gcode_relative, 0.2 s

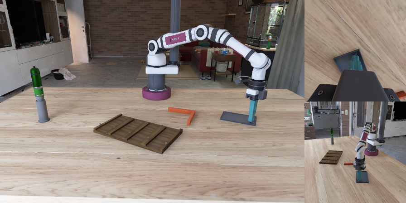R 363 415 22, 0 0 -100, 63 -77 0, 0. Camera 1231 17 410, -94 -3 -34, -3 100 0

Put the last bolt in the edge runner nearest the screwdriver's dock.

G91 G1 X-4.0 Y3.9 Z-0.3
